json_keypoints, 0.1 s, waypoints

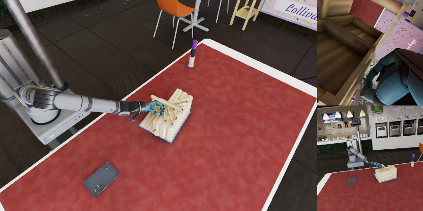R 543 417 161, 88 32 -34, -34 94 0, 0, tips 14 34 91, 16 44 91, 6 36 58. Base. Camera 892 -31 946, -40 46 -79, 74 67 1
{"arm": {"points": [436.5, 379.0, 201.6, 545.9, 407.9, 160.5, 539.1, 426.7, 160.5], "thumb": [14.4, 34.2, 90.6], "index": [15.9, 44.1, 91.0], "middle": [5.5, 36.4, 58.5]}, "base": [0.0, 0.0, 0.000]}

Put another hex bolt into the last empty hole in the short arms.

{"arm": {"points": [437.8, 379.5, 202.0, 546.7, 408.2, 159.3, 539.9, 427.0, 159.3], "thumb": [14.8, 35.6, 90.9], "index": [16.0, 43.0, 90.4], "middle": [5.4, 36.4, 59.2]}, "base": [0.1, 0.0, 0.000]}
